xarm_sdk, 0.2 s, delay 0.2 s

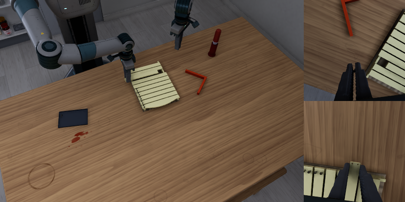R 511 109 52, 1 -2 -100, -99 10 -1, 24. L 516 416 167, 0 0 -100, 51 -86 0, 6. Base. Camera 1363 -197 1133, -50 27 -82, 46 89 2
right.set_servo_cartesian([510.5, 108.7, 52.5, -179.5, -1.2, -96.0])
right.set_gripper_position(156)
left.set_servo_cartesian([516.3, 415.8, 167.1, -179.8, 0.0, 30.8])
left.set_gripper_position(41)
base.move(0.0, 0.0, 0.0)

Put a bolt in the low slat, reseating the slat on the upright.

right.set_servo_cartesian([511.3, 119.9, 60.0, -179.7, -0.2, -96.0])
right.set_gripper_position(130)
left.set_servo_cartesian([516.4, 416.0, 166.9, -179.8, -0.1, 30.8])
left.set_gripper_position(23)
